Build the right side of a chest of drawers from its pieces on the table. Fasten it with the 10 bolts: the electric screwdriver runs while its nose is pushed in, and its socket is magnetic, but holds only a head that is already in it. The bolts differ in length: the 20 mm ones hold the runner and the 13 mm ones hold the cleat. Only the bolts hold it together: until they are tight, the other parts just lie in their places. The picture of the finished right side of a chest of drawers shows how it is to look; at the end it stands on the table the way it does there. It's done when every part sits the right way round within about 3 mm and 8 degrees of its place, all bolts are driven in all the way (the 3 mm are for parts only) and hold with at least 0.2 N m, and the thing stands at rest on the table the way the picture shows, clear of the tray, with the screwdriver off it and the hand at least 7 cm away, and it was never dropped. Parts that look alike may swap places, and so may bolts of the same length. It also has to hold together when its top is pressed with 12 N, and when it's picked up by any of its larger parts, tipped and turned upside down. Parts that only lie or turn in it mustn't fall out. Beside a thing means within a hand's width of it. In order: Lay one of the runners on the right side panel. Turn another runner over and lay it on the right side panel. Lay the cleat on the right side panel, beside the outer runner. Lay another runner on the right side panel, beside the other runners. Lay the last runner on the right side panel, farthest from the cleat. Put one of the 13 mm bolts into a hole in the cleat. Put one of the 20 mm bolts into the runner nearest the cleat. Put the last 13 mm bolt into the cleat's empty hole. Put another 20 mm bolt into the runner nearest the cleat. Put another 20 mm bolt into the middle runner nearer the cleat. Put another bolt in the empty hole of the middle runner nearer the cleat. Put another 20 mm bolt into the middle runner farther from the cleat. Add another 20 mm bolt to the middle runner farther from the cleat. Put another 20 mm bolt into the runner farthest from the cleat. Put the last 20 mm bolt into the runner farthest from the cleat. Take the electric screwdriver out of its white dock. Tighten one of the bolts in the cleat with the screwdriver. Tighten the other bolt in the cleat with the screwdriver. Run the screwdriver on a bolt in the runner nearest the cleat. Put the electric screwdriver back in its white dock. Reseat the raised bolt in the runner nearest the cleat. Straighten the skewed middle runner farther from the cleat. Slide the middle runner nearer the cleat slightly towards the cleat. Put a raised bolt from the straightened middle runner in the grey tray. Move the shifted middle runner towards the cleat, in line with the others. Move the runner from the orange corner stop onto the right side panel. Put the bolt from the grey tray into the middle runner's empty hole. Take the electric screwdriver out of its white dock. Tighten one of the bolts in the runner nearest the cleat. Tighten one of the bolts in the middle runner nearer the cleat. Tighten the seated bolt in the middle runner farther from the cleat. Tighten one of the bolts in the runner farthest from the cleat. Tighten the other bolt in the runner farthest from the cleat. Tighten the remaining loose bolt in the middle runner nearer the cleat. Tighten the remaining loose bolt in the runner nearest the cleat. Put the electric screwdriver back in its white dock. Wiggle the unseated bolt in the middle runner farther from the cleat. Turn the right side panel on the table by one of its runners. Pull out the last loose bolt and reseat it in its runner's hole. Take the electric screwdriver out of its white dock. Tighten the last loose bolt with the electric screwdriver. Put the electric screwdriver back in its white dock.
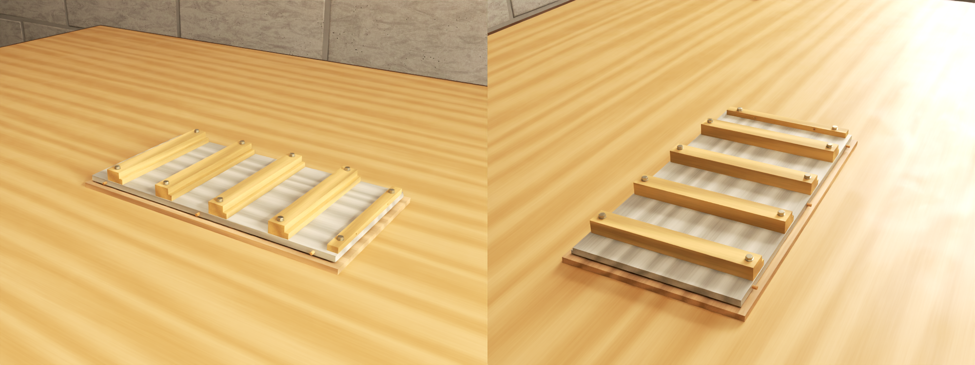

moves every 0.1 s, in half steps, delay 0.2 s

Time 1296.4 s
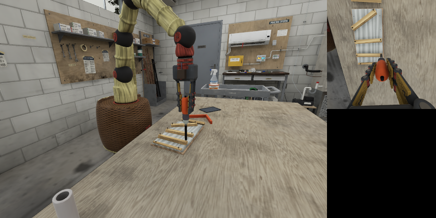C517 R521550404502600499588498452034e463421468

hold
hold
hold
hold
hold
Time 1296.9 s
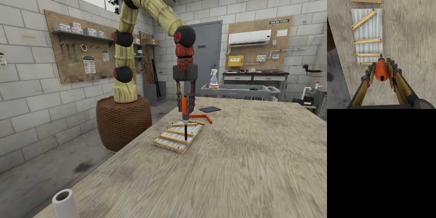C517 R521550404502600499588498452034e463421468

hold
hold
hold
hold
hold
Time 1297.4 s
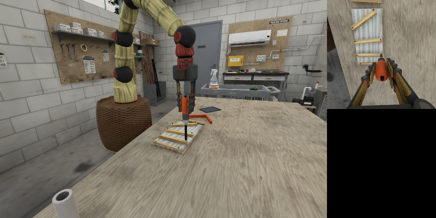C517 R521550404502600499588498452034e463421468

hold
hold
hold
hold
hold
